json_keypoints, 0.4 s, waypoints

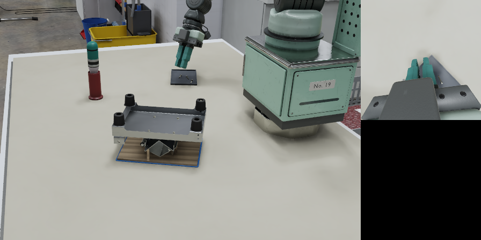R 214 -372 80, 37 29 -88, 61 -79 -1, 12. Camera 674 1009 591, -28 -85 -45, -95 31 2
{"arm": {"points": [169.6, -406.5, 185.7, 204.0, -359.1, 79.8, 223.5, -384.5, 79.6]}}

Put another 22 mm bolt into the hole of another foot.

{"arm": {"points": [126.8, -519.2, 137.9, 171.0, -435.9, 62.0, 196.2, -455.7, 61.8]}}
